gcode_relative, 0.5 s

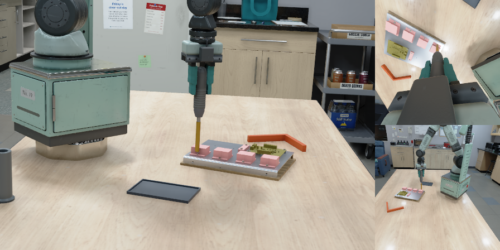R 295 199 204, -1 1 -100, -42 -91 -1, 31. Camera 1439 -890 502, -71 66 -24, 67 74 4

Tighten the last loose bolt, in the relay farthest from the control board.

G91 G1 X0.1 Y1.6 Z-3.0 A-0.2 B0.0 C0.0 S0.0
